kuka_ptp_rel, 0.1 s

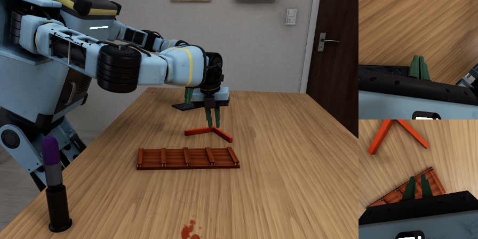R joints 99 29 -83 85 75 -76 -27, 583 -120 94, 14 16 -98, 98 -14 12, 15. L joints 84 61 -75 101 -85 71 -12, 457 275 57, -9 -39 -92, -71 -62 33, 2. Torso joints 421. Base. Camera 581 -1079 431, -11 94 -32, 99 12 1

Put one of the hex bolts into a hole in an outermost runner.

R: PTP_REL {A1 -0.72, A2 0.53, A3 0.51, A4 3.58, A5 -1.83, A6 0.82, A7 5.93}
L: PTP_REL {A1 1.03, A2 -3.24, A3 -0.52, A4 -1.53, A5 0.79, A6 1.46, A7 10.33}
L: GRIP(0.0)
